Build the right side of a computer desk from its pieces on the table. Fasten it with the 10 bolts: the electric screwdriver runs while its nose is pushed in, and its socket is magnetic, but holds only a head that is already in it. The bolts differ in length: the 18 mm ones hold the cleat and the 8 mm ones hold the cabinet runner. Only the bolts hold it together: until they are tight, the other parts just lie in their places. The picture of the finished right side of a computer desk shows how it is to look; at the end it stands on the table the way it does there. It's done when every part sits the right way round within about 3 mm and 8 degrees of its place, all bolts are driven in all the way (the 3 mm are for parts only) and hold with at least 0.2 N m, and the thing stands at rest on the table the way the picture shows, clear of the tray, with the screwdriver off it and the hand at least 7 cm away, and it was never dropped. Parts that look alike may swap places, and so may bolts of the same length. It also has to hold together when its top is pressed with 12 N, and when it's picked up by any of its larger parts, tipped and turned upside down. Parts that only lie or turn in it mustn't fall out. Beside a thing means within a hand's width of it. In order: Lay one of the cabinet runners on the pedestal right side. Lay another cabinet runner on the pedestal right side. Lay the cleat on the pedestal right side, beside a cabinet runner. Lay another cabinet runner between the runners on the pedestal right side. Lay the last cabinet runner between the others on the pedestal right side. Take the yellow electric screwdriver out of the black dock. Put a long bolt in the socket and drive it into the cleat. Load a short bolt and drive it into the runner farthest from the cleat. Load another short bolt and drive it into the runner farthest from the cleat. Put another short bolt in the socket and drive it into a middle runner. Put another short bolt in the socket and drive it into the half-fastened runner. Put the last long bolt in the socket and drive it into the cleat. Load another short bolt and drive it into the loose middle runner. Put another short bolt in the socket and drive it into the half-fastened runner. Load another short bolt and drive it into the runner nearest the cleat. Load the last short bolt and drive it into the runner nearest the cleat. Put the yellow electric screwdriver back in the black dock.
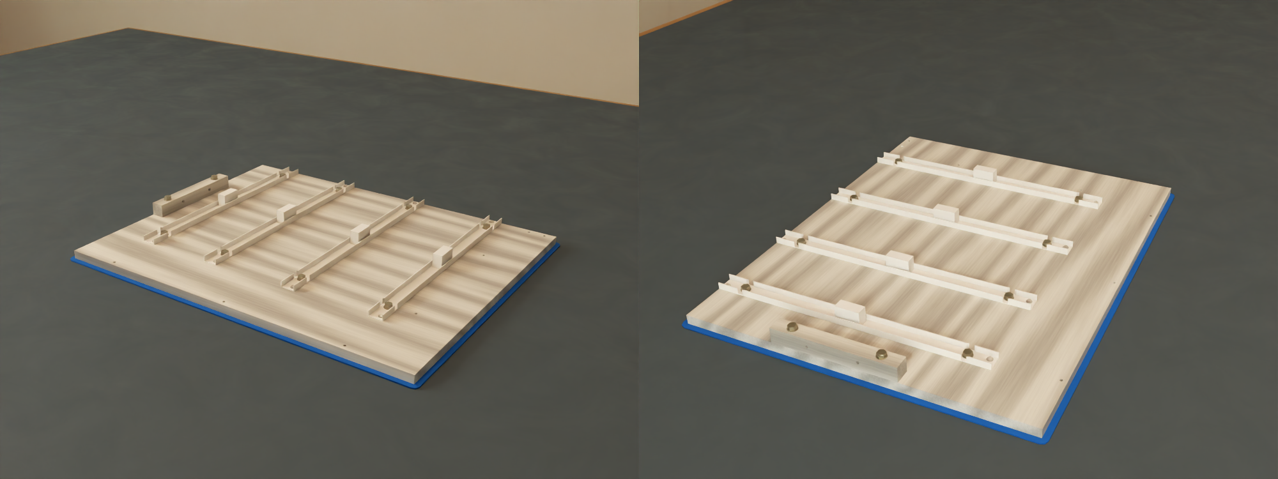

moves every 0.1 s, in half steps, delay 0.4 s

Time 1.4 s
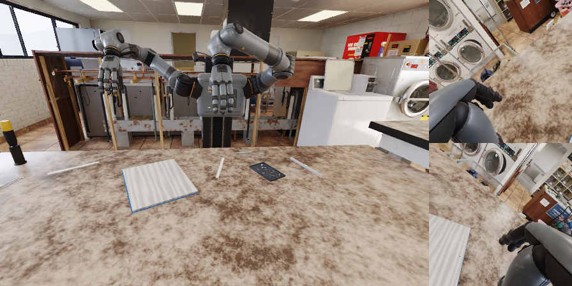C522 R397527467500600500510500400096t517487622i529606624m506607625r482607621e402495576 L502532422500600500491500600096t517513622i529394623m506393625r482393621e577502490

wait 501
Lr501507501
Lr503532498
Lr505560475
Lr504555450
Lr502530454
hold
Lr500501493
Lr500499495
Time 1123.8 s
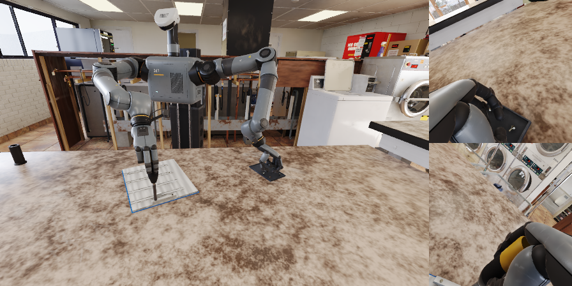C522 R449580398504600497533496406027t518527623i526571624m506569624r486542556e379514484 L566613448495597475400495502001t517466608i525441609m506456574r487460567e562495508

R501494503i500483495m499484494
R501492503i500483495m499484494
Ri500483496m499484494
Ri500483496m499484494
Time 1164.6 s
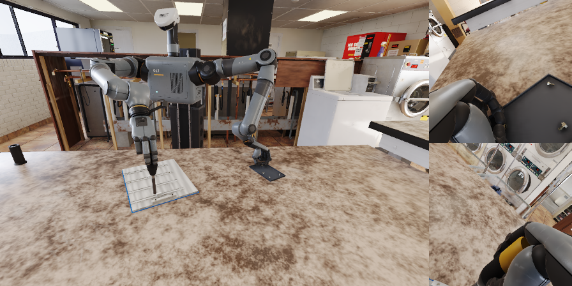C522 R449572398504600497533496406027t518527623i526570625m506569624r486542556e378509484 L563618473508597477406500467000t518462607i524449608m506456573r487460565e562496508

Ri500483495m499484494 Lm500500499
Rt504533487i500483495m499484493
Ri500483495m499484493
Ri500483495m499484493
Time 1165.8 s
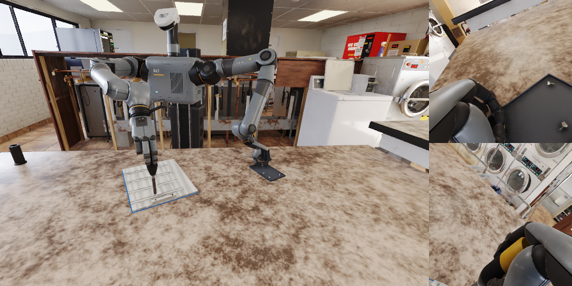C522 R449572398504600497533496406027t517527623i526570624m506570624r486542556e378509484 L563618473508597477406500467000t518461607i524449609m506456570r487460562e562496508

Ri500483495m499484494
Ri500483495m499484494
Rt505533487i500483495m499484493
Ri500483495m499484493
Ri500483495m499484494
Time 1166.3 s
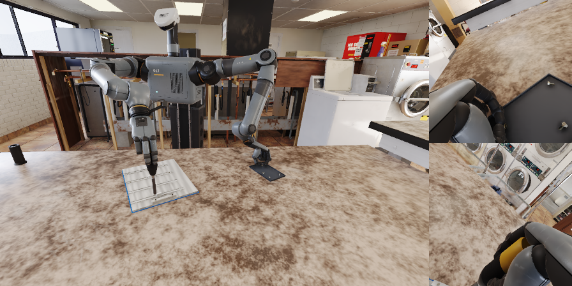C522 R449572398504600497533496406027t517527623i526570624m506570624r486542556e378509484 L563618473508597477406500467000t518461607i524449609m506456570r487460562e562496508

Ri500483495m499484494
Rt504533487i500483495m499484494
Ri500483495m499484494
Ri500483495m499484494
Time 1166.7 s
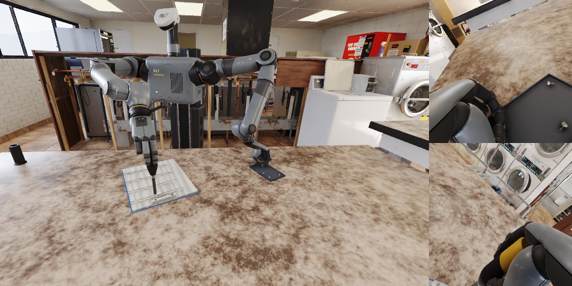C522 R449572398504600497533496406027t517527623i526570624m506569624r486542556e378509484 L563618473508597477406500467000t518461607i524449609m506456570r487460562e562496508

Ri500483495m499484494
Ri500483495m499484494
Ri500483495m499484494
Ri500483495m499484494
Ri500483495m499484494
Ri500483495m499484494
Ri500483495m499484494
Ri500483495m499484494
Ri500483495m499484494
Ri500483495m499484494
Ri500483495m499484494
Ri500483495m499484494
Rt503533487i500483495m499484494
Ri500483495m499484494
Ri500483495m499484494
Rt504533487i500483495m499484493
Ri500483495m499484493
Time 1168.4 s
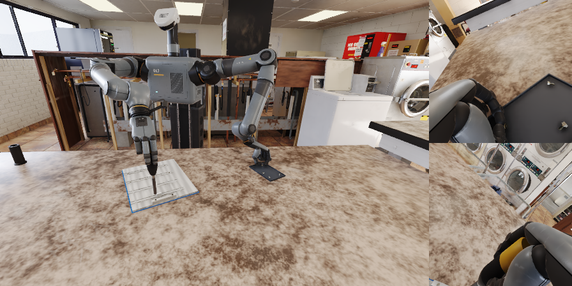C522 R449572398504600497533496406027t517527623i526570624m506569624r486542556e378509484 L563618473508597477406500467000t518461607i524449609m506456570r487460562e562496508

Ri500483495m499484493
Ri500483495m499484494
Ri500483495m499484494
Ri500483495m499484494
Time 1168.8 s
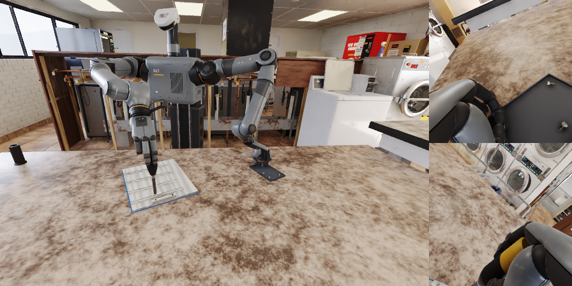C522 R449572398504600497533496406027t516527623i526570624m506570624r486542556e378509484 L563618473508597477406500467000t518461607i524449609m506456570r487460562e562496508

Ri500483495m499484493
Ri500483495m499484493
Rt505533487i500483495m499484493
Ri500483495m499484494
Ri500483495m499484494 L500498500
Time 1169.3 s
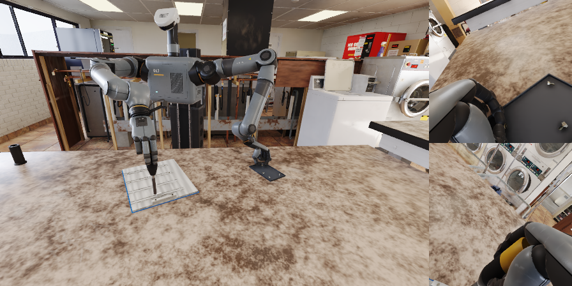C522 R449572398504600497533496406027t516527623i526570624m506570624r486542556e378509484 L563618473508597477406500467000t518461607i524449609m506456570r487460562e562496508

R500496504i500483495m499484494 L500484500
R501494507i500483495m499484494 L499468502497498501500
R503492508i500483495m499484494 L495452502490492506500
R502490510500498500500i500483495m499484494 L489446499482484514500
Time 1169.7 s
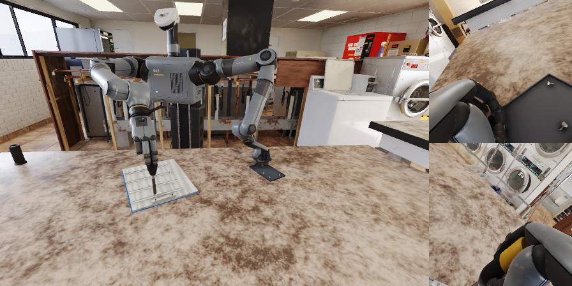C522 R449572398504600497533496406027t517527623i526570624m506569624r486542556e378509484 L563618473508597477406500467000t518461607i524449609m506456570r487460562e562496508

R505488513i500483495m499484494 L480460499473474523500
R506488516i500483495m499484494 L474482499466466528500
R509488518500498500500i500483496m499484494 L471494499465462532500
R510486520i500483496m499484494 L468496498466460533500
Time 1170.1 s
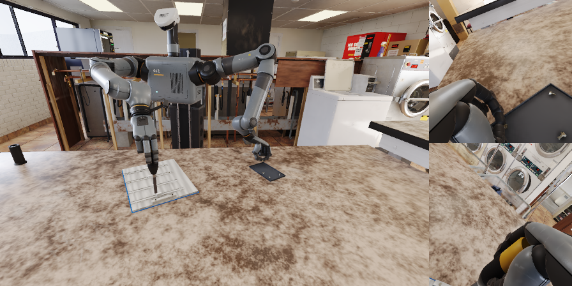C522 R450571400503600497533496406027t517527623i526570624m506569624r486542556e377508484 L562608473505595470408492461000t517461607i524449609m506456570r487460562e561487514

R509484522500498500500t504533487i500483495m499484494 L468498498470460534500
R508484524500496500500i500483495m499484494 L468498498472458535500
R511484523i500483495m499484494 L463496498476456535500
R513482524500496500500i500483495m499484493 L462494497481456535500
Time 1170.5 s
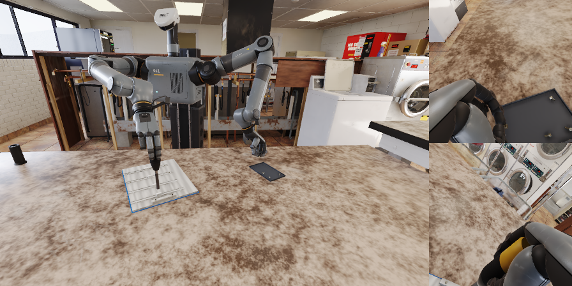C522 R452569404504600497534496406027t517527623i526570625m506570624r486542556e375506485 L555606472496584446427461443000t517461607i524449609m506456570r487460562e560481519

R514482527i500483495m499484493 L461494494483456536500
R513482528500498500500i500483495m499484494 L461494494487454536500
R510482529500496500500i500483495m499484494 L459494493491454536500
R511482528i500483495m499484494 L455494492495454538500
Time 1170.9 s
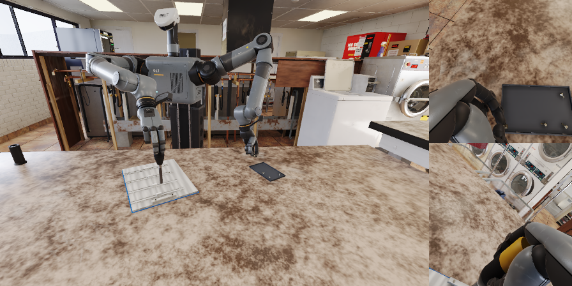C522 R454566409504600497537496407027t517527623i526570625m506570624r486542556e373503485 L547605470497571430463434435000t517461607i524449609m506456570r487460562e559479522

R512484526501496498500i500483495m499484494 L453492491502454537500
R514486527i500483495m499484494 L456490490508454537500e505508507
R512484526500498500500i500483495m499484494 L455490487514454536500
R511482528500496500500i500483495m499484494 L453490486519454534500
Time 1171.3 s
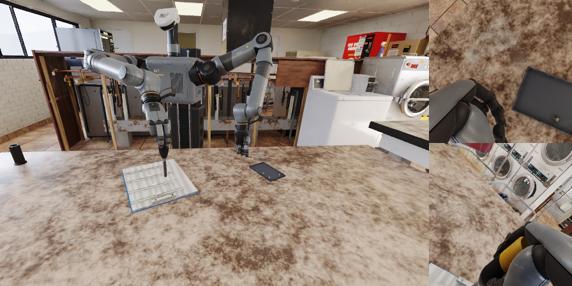C522 R456563414504600497539496408027t517527623i526570625m506570624r486542556e372500486 L539603468503566425501425434000t517461607i524449609m506456570r487460562e559478523

R512480526500496500500i500483495m499484494 L452490488525456532500
R512480526i500483495m499484494 L452488485528458529500
R512482526500496500500i500483495m499484494 L452490485534458526500
R513482524i500483495m499484494 L454490484538460523500
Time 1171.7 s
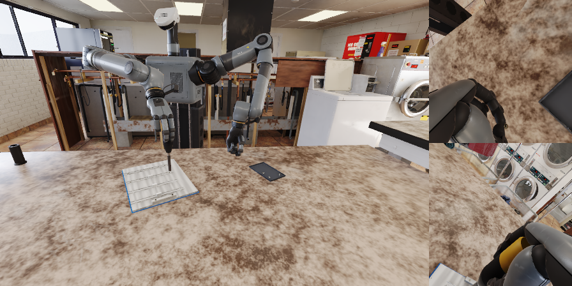C522 R459559421504600497541496409027t517527623i526570625m506570624r486542556e370497486 L529601466512575435549439438000t517461607i524449609m506456570r487460562e560480523

R512482526500496500500i500483495m499484494 L456490485541462520500
R511482528i500483495m499484494 L457492484545464517500
R512482530502498501500i500483495m499484494 L455492483548466515500
R515480529502496501500i500483495m499484494 L455492483549468513500
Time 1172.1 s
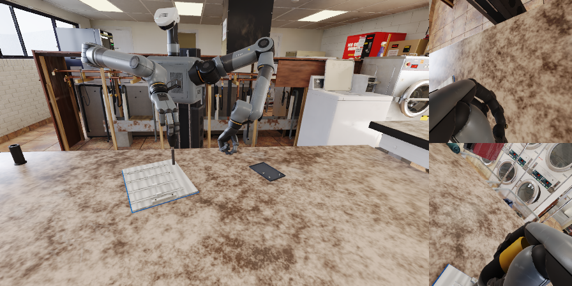C522 R462556426504600497543495410027t517527623i526570625m506570624r486542556e370494487 L518599463513591461578467447000t517461607i524449608m506456570r487460562e561485517

R514480527500496500500i500483495m499484494 L459494480551470509500
R514482527i500483495m499484494 L461496479552470507500
R512484526500498500500i500483495m499484494 L461496483551470505500
R511484528500496500500i500483495m499484494 L461498488552472503500
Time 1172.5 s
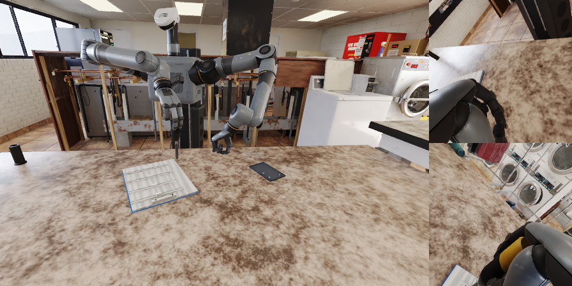C522 R465552432504600498546496411027t517527623i526570625m506570624r486542556e370491488 L508598461507600499593494463000t517461607i524449608m506456570r487460562e561494506

R511484528500496500500i500483495m499484494 L464500487552472503500
R513484528500496500500i500483495m499484494 L467500486553472501500
R512484526i500483495m499484494 L469500487554470499500e473538460
R512486526500496500500i500483495m499484494 L469500487552470499500
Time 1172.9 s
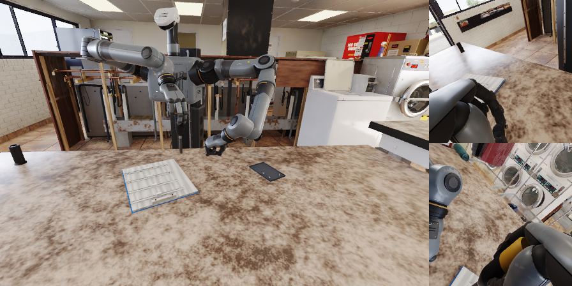C522 R468549438504600497548496412027t517527623i526570625m506570624r486542556e370489488 L499597458498592539599508486000t517461607i524449608m506456570r487460562e558506494

R510488525i500483495m499484494 L468500489550470498500
R509494527501498498500i500483495m499484494 L467500491551470496500
R508500524501498498500i500483495m499484494 L469502490551468496500
R506506521500498500500i500483495m499484494 L473504491550466493500
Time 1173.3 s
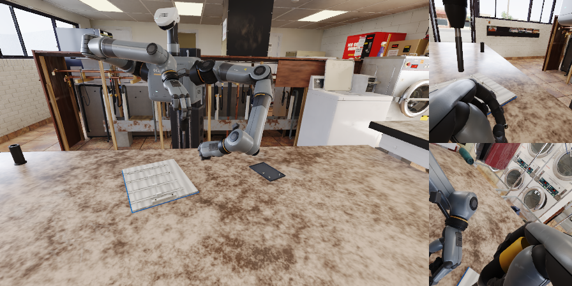C522 R470547443504600497549496413027t517527623i526570625m506570624r486542556e370487489 L493596456486572568599510509000t517461607i524449608m506456570r487460562e553513487

R504512515i500483495m499484494 L472502493550466493500
R502516510i500483495m499484494 L473498496548464492500
R501516507i500483495m499484494 L473500496547464490500
R501512507i500483495m499484494 L473498496545462489500
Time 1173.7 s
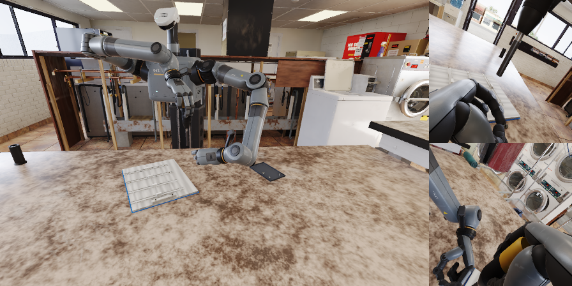C522 R472547449505600498551495414027t517527623i526570625m506570624r486542556e371486489 L484595454467538586593496537000t517461607i524449608m506456570r487460562e548523482

R499510506i500483495m499484494 L477500498542462487500t500499500
R498508504i500483495m499484494 L479500498538464485500
R499504502i500483495m499484494 L482500500528472487500
R501502503i500483495m499484494 L487498500517482493500
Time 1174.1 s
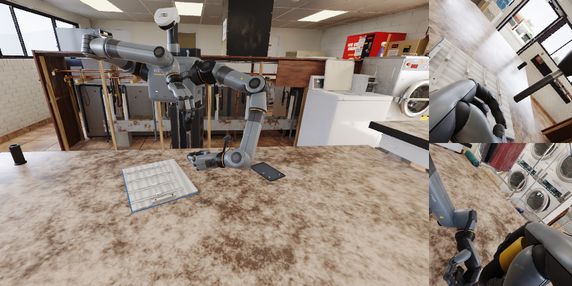C522 R472551450505600498551496414027t517527623i526570625m506570624r486542556e371487488 L477594452444509583578472556000t517461607i524449608m506456570r487460562e549525484

Ri500483495m499484494 L493498501508492497500
Ri500483495m499484494 L497498501503498499500
Ri500483495m499484494
Ri500483495m499484494
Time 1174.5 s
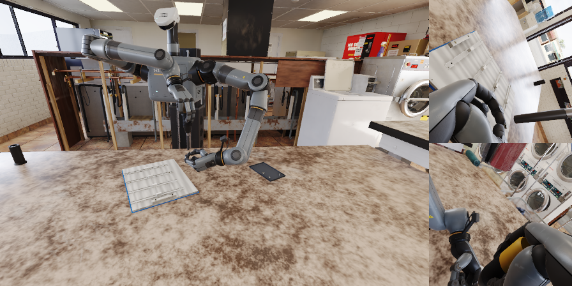C522 R472552451505600498551496414027t517527623i526570625m506570624r486542556e371488488 L473594451428497570563453562000t517461607i524449608m506456570r487460562e552522487

Ri500483495m499484494
Ri500483495m499484494
Ri500483495m499484494
Ri500483495m499484494
Ri500483495m499484494
Ri500483495m499484494
Ri500483495m499484494
Ri500483495m499484494
Ri500483495m499484494
Ri500483495m499484494
Ri500483495m499484494
Ri500483495m499484494
Ri500483495m499484494 Lt501499499
Ri500483495m499484494
Ri500483495m499484494
Ri500483495m499484494
Ri500483495m499484494
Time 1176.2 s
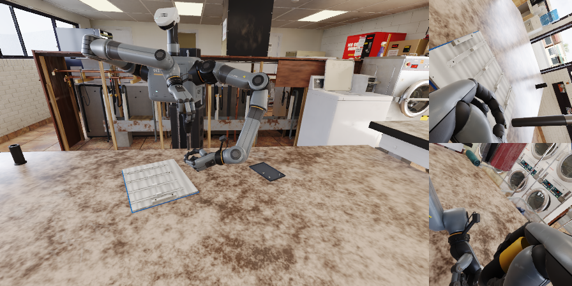C522 R472552451505600498551496414027t517527623i526570625m506570624r486542556e371488488 L473593451428496569562452562000t517461607i524449608m506456570r487460562e553522487

Ri500483495m499484494
Ri500483495m499484494
Ri500483495m499484494
Ri500483495m499484494
Ri500483495m499484494
Ri500483495m499484494
Ri500483495m499484494
Ri500483495m499484494
Ri500483495m499484494
Ri500483495m499484494
Ri500483495m499484494
Ri500483495m499484494
Ri500483495m499484494
Ri500483495m499484494
Ri500483495m499484494
Ri500483495m499484494
Ri500483495m499484494 L499500502499498497500
Ri500483495m499484494 L499500502500496496500
Ri500483495m499484494 L502498501498494495500
Ri500483495m499484494 L502498501498492495500
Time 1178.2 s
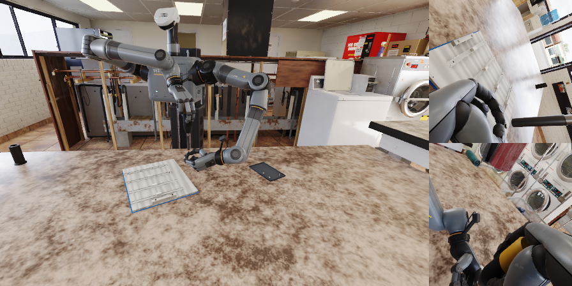C522 R472552451505600498551496414027t517527623i526570625m506570624r486542556e371488488 L473593451428496569562452562000t518461607i524449608m506456570r487460562e553522487

Ri500483495m499484494 L501498503500494496500
Ri500483495m499484494
Ri500483495m499484494 L500498500
Ri500483495m499484494
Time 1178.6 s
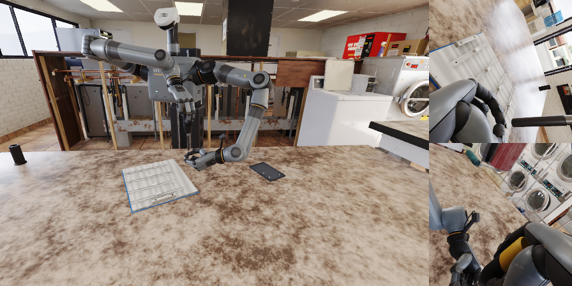C522 R472552451505600498551496414027t517527623i526570625m506570624r486542556e371488488 L473593451425500566557450565000t518461607i524449608m506456570r487460562e554520489

Ri500483495m499484494
Ri500483495m499484494 L499500502
Ri500483495m499484494
Ri500483495m499484494
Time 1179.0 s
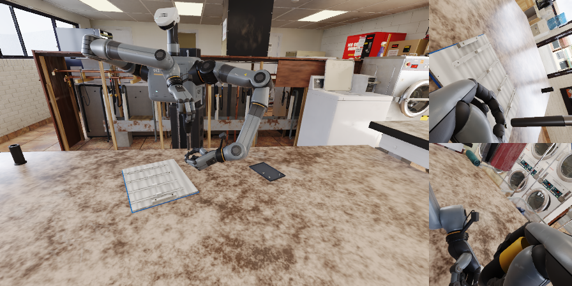C522 R472552451505600498551496414027t517527623i526570625m506570624r486542556e371488488 L473593451424500565556449565000t518461607i524449608m506456570r487460562e554519489

Ri500483495m499484494
Ri500483495m499484494
Ri500483495m499484494
Ri500483495m499484494 Lt500499499
Ri500483495m499484494
Ri500483495m499484494
Ri500483495m499484494 L500500500
Ri500483495m499484494 Li500500501
Ri500483495m499484494
Ri500483495m499484494
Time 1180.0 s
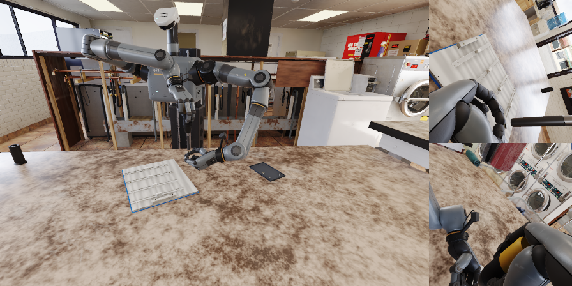C522 R472552451505600498551496414027t517527623i526570625m506570624r486542556e371488488 L473593451424500565556449565000t517461607i524449608m506456570r487460562e554519489

Ri500483495m499484494 Li500501500
Ri500483495m499484494
Ri500483495m499484494
Ri500483495m499484494
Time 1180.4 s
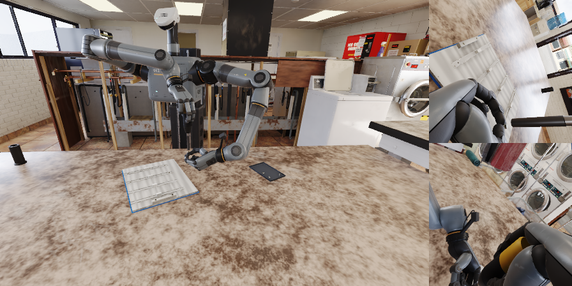C522 R472552451505600498551496414027t517527623i526570625m506570624r486542556e371488488 L473593451424500565556449565000t517461607i524449609m506456570r487460562e554519489

Ri500483495m499484494
Ri500483495m499484494
Ri500483495m499484494
Ri500483495m499484494
Ri500483495m499484494
Ri500483495m499484494
Ri500483495m499484494
Ri500483495m499484494
Ri500483495m499484494
Ri500483495m499484494 Lt501498500
Ri500483495m499484494
Ri500483495m499484494 Li500501499
Ri500483495m499484494
Ri500483495m499484494
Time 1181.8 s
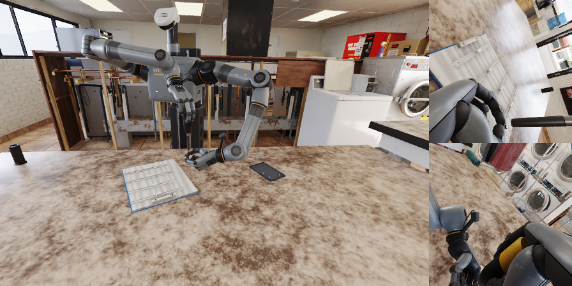C522 R472552451505600498551496414027t517527623i526570625m506570624r486542556e371488488 L473593451424500565556449565000t517461607i524449609m506456570r487460562e554519489

Ri500483495m499484494 Li500502499
Ri500483495m499484494
Ri500483495m499484494
Ri500483495m499484494
